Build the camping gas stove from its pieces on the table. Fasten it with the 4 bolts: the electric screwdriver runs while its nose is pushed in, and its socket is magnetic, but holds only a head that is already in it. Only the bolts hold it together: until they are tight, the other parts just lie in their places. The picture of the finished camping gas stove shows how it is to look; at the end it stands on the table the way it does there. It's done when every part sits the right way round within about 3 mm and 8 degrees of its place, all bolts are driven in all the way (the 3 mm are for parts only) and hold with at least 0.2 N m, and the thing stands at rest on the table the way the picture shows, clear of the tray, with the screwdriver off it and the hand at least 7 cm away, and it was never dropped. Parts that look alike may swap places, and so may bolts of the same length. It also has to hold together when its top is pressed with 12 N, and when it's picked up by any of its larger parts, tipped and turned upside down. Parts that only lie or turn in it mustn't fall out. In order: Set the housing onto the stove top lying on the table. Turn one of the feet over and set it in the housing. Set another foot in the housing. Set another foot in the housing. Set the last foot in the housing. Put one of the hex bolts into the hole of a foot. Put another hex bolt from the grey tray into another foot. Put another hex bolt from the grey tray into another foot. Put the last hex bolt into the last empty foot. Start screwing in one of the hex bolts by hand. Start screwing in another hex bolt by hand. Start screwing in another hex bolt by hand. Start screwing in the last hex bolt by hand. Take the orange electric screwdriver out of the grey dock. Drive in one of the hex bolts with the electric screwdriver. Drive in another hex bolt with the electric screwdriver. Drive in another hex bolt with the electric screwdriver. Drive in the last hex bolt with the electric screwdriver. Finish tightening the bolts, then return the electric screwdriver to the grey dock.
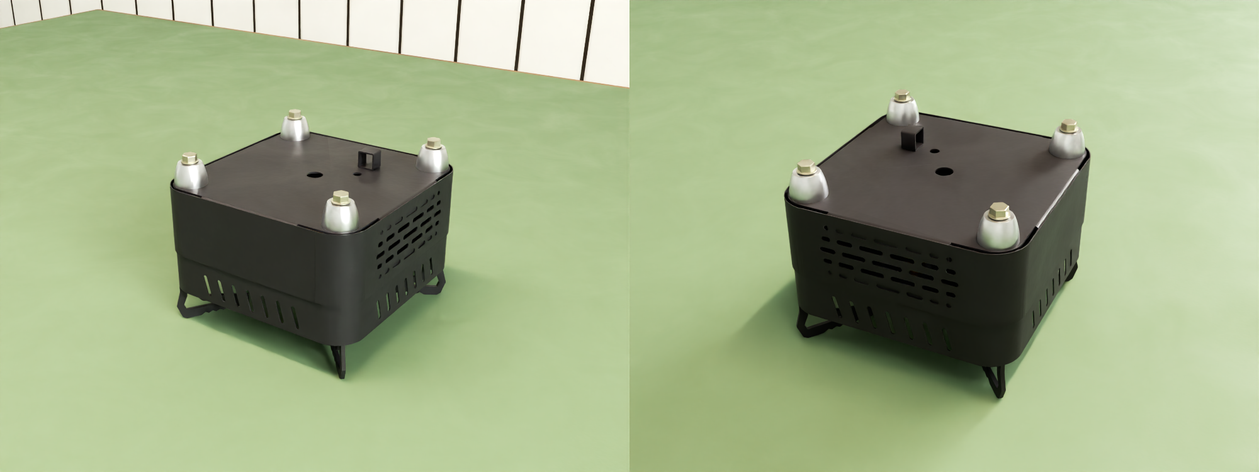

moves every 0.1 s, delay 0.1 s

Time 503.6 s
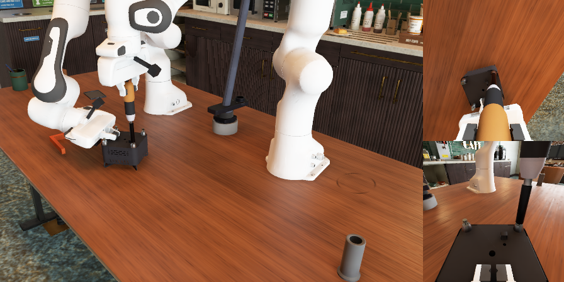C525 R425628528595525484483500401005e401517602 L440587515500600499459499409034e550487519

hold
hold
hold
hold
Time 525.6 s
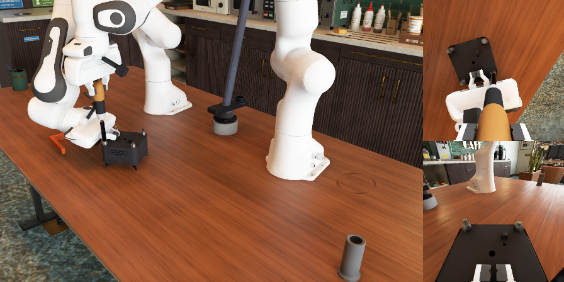C525 R425628528595525484483500401005e401517602 L417588518500600500458500409034e529494515

hold
hold
hold
hold
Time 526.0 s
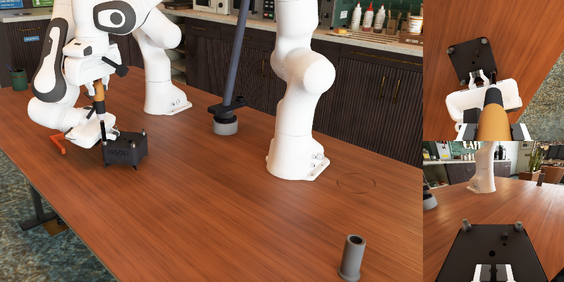C525 R425628528595525484483500401005e401517602 L417588518500600500458500409034e529494515

hold
hold
hold
hold
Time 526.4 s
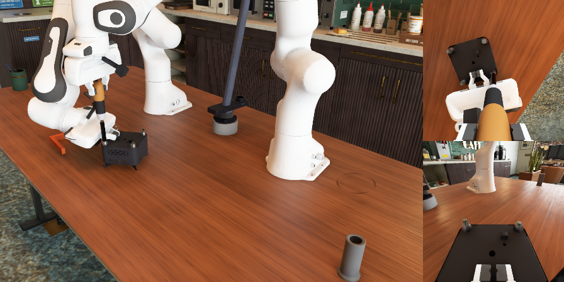C525 R425628528595525484483500401005e401517602 L417588518500600500458500409034e529494515

hold
hold
hold
hold
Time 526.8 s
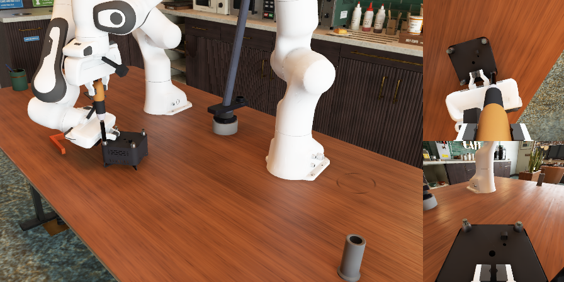C525 R425628528595525484483500401005e401517602 L417588518500600500458500409034e529494515

hold
hold
hold
hold
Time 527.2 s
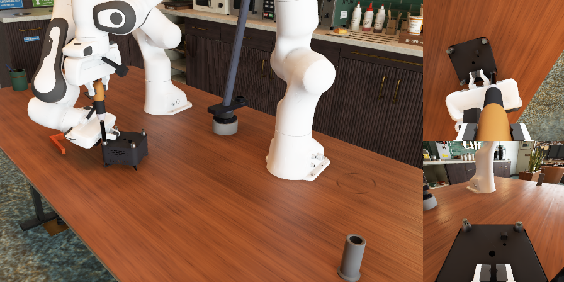C525 R425628528595525484483500401005e401517602 L417588518500600500458500409034e529494515

hold
hold
hold
hold
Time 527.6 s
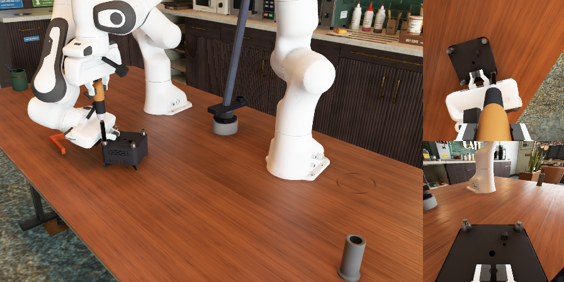C525 R425628528595525484483500401005e401517602 L417588518500600500458500409034e529494515

hold
hold
hold
hold
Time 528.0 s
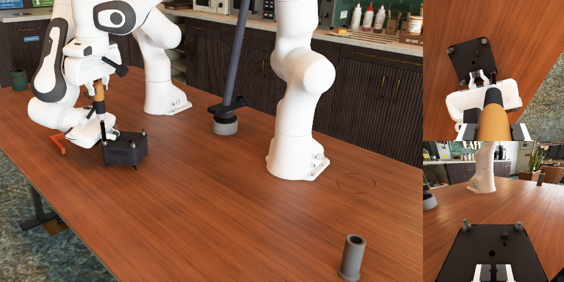C525 R425628528595525484483500401005e401517602 L417588518500600500458500409034e529494515

hold
hold
hold
hold
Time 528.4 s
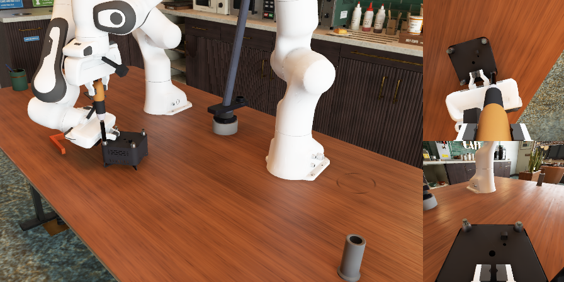C525 R425628528595525484483500401005e401517602 L417588518500600500458500409034e529494515

hold
hold
hold
hold
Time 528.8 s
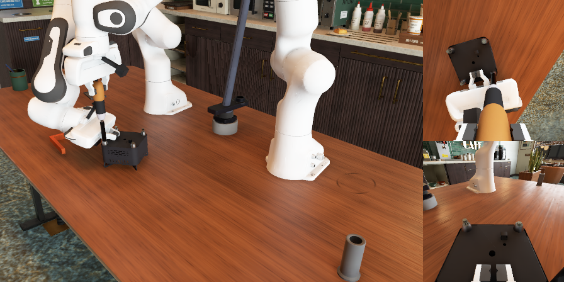C525 R425628528595525484483500401005e401517602 L417588518500600500458500409034e529494515

hold
hold
hold
hold
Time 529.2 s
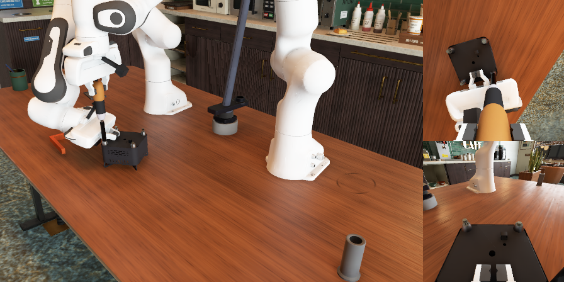C525 R425628528595525484483500401005e401517602 L417588518500600500458500409034e529494515

hold
hold
hold
hold
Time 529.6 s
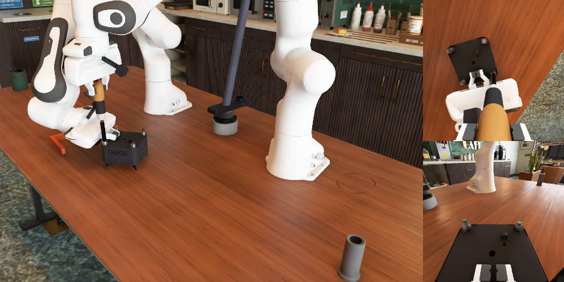C525 R425628528595525484483500401005e401517602 L417588518500600500458500409034e529494515

hold
hold
hold
hold
